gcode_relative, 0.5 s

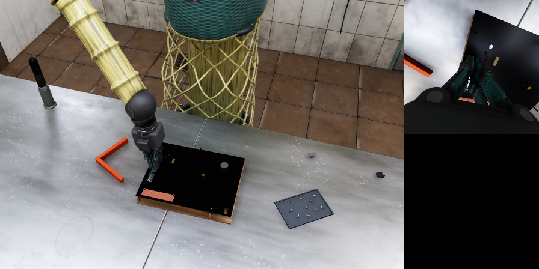R 709 59 825, -1 8 -100, -8 99 9, 4. Base. Camera 1392 455 1762, -65 -23 -73, -33 94 0

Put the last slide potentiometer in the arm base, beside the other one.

G91 G1 X0.4 Y-0.9 Z0.4 A0.0 B0.0 C0.0 S0.0
